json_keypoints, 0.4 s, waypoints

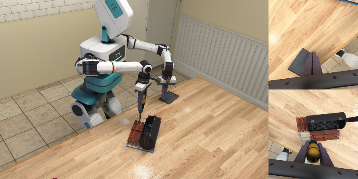R 446 -204 189, -1 0 -100, 0 -100 0, 36. L 468 124 66, -5 8 -100, -83 -56 0, 2. Base. Camera 935 -1310 1094, -37 75 -55, 88 48 6
{"right": {"points": [446.4, -203.8, 309.2, 445.6, -176.3, 189.1, 445.6, -232.1, 189.3]}, "left": {"points": [473.6, 114.8, 185.8, 458.6, 117.9, 66.3, 476.6, 130.1, 66.3]}, "base": [0.0, 0.0, 0.000]}

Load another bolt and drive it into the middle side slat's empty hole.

{"right": {"points": [437.0, -125.2, 373.2, 436.9, -102.3, 253.1, 436.9, -148.3, 253.2]}, "left": {"points": [452.9, 105.4, 209.3, 446.7, 87.8, 90.4, 466.2, 92.4, 90.4]}}
